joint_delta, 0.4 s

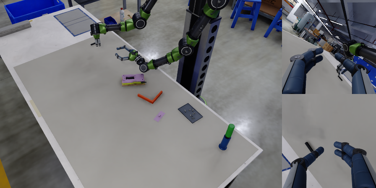R joints 27 25 66 -53 -88 -93, 506 -569 848, -10 -19 -98, 39 90 -22, 26, tips 0 -22 145, 12 21 147, -12 21 147. L joints -41 14 47 146 -70 -35, 508 -236 949, 73 -65 22, -64 -53 56, 30, tips 0 24 146, 12 -23 147, -12 -23 147. Torso joints 672. Base. Camera 1229 1010 1995, -41 -55 -73, -80 60 0

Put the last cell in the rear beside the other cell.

R624601332645757297501t500500501i500500500m500500500 L500500500500499500500t500500500i500500500m500500500 B500500500
